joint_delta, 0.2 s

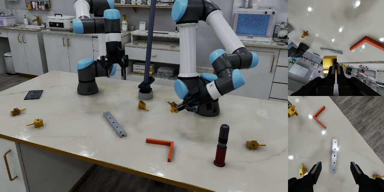R joints 36 0 103 118 91 -16, 426 2 299, 23 15 -96, 77 -63 8, 70. L joints -41 -12 133 82 49 68, 413 335 174, 7 -81 -58, 85 35 -39, 4. Camera 1453 545 674, -86 -33 -39, -36 93 1

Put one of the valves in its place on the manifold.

R533489519524496489500 L545497502462474576496
